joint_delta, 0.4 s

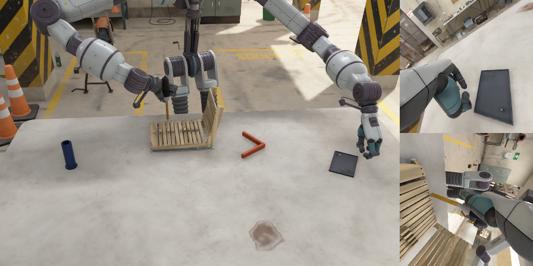R joints 7 80 -38 124 -49 59 -6, 291 -213 170, 31 85 -43, -95 28 -14, 0, tips 86 117 98, 31 58 100, 7 49 87. L joints 57 34 -49 57 57 -45 -4, 868 332 49, 0 -1 -100, -96 28 0, 2, tips 24 -42 133, 27 -74 135, 9 -54 93. Torso joints 560. Base. Camera 1711 -815 966, -75 37 -54, 44 90 0

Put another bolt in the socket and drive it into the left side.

R501500500499498501504500t497501501i500499495m501502494 L500500500500500500500501t500500500i500500500m500500500 B500500500
